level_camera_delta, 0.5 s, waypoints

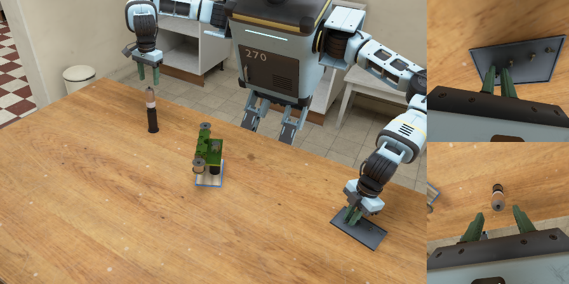R -231 620 1185, -1 100 0, -85 -1 53, 59. L 453 844 703, -16 99 -6, 37 1 -93, 13. Base. Camera 861, 2 61 79, 100 -3 0

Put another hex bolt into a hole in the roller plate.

L498495501499501499487
